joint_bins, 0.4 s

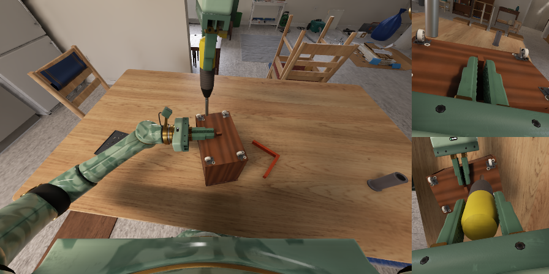R joints 126 10 -92 74 -102 117 -71, 493 -1 409, -1 9 -100, 99 13 0, 37. L joints 38 34 -50 104 -69 45 -89, 439 -15 194, 5 -100 -3, -100 -5 0, 10. Torso joints 297. Base. Head 0 54. Camera 156 0 563, 59 0 -81, 0 -100 0

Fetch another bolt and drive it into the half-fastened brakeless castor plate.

128 157 139 182 131 124 157 0 133 153 136 142 136 134 155 23 128 128 128 128 128 128
